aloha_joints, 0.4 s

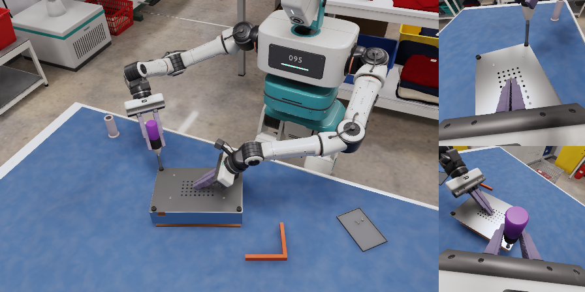R joints 49 55 -23 88 89 -80 -33, 588 -312 226, 46 54 -70, 76 -65 1, 36. L joints 75 7 -83 63 -91 44 -22, 595 -155 108, 24 -68 -70, -95 -33 -1, 2. Torso joints 316. Base. Camera 1268 360 1111, -61 -38 -70, -49 87 -5
[1.309, 0.118, -1.444, 1.105, -1.582, 0.766, -0.378, 0.01, 0.863, 0.962, -0.407, 1.528, 1.550, -1.395, -0.568, 0.28, 0.316, 0.000, 0.000, 0.000]

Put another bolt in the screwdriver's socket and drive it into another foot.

[1.308, 0.116, -1.445, 1.102, -1.581, 0.769, -0.379, 0.00, 0.926, 0.954, -0.415, 1.520, 1.548, -1.446, -0.537, 0.00, 0.316, 0.000, 0.000, 0.000]
